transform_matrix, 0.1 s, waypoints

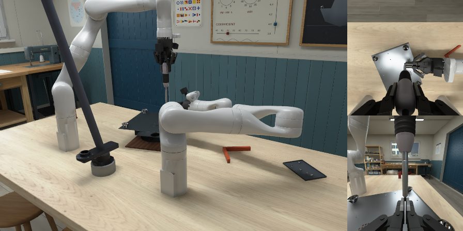R 431 -23 186, 0 100 -9, 100 0 0, 2. L 431 -2 378, 0 0 -100, 0 -100 0, 31. Camera -679 -907 599, 75 58 -31, 61 -79 -2
right matrix: 0.000 1.000 0.000 0.431 0.093 0.000 0.996 -0.023 0.996 0.000 -0.093 0.186; gripper: 0.002
left matrix: 1.000 0.000 -0.005 0.431 0.000 -1.000 0.003 -0.002 -0.005 -0.003 -1.000 0.378; gripper: 0.031

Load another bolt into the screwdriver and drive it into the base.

right matrix: 0.005 1.000 0.001 0.431 0.091 -0.002 0.996 -0.022 0.996 -0.005 -0.091 0.186; gripper: 0.001
left matrix: 1.000 0.000 -0.003 0.431 0.000 -1.000 -0.005 -0.002 -0.003 0.005 -1.000 0.372; gripper: 0.021
